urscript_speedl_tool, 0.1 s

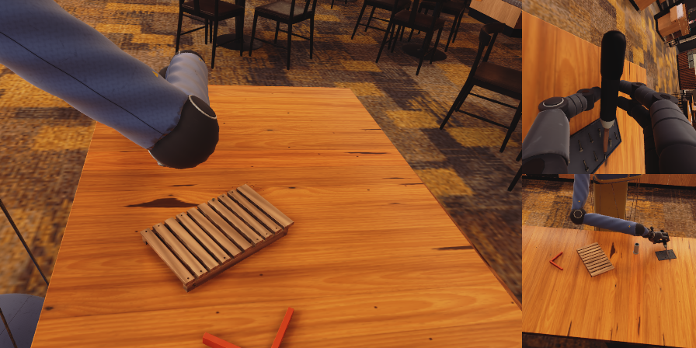R -339 643 1199, -55 63 54, -5 -68 73, 22, tips 0 -22 175, 15 22 177, -15 22 177. Base. Camera 708, 6 58 81, 100 -10 0

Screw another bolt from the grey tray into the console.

speedl(in_tool([-0.015, -0.011, 0.006, 0.00, 0.00, 0.00]), a=5)
rq_move(242)
set_thumb([0.000, 0.000, 0.000])
set_index([0.000, 0.000, 0.000])
set_middle([0.000, 0.000, 0.000])
set_base([0.000, 0.000, 0.00])
